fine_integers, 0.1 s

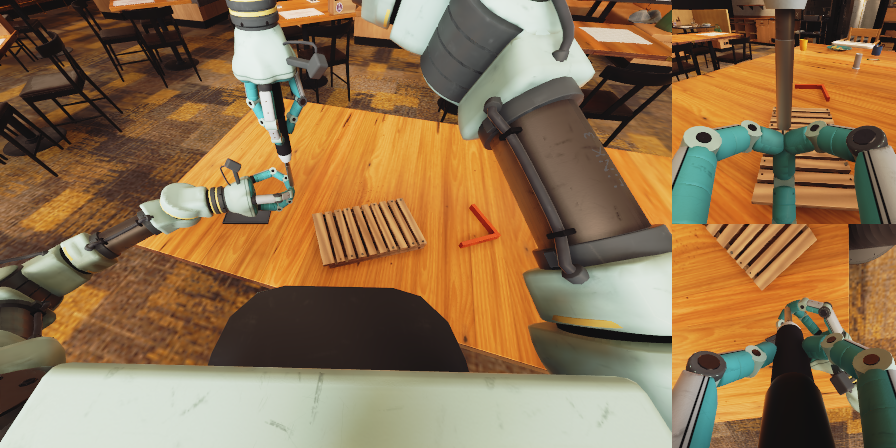R 482 115 359, 1 -1 -100, -56 83 -1, 21, tips 0 -15 146, 22 13 146, -13 9 146. L 477 113 205, 31 -95 -10, -81 -31 50, 0, tips 0 7 133, 7 -4 133, -7 -4 133. Base. Camera 99 4 592, 58 1 -81, 2 -100 0
48189,11512,35892,-9109,29981,-134,2149,0,-1494,14607,2198,1279,14619,-1331,862,14583,47685,11269,20450,16554,-6307,10094,0,0,740,13277,651,-437,13273,-707,-398,13278,0,0,0

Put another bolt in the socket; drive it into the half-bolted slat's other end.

48169,11498,35993,-9109,29986,-134,660,200,293,13699,-535,-284,12969,962,59,13185,47704,11281,20711,16558,-6312,10096,0,0,375,13050,174,-35,12875,-106,-96,12877,4,20,3
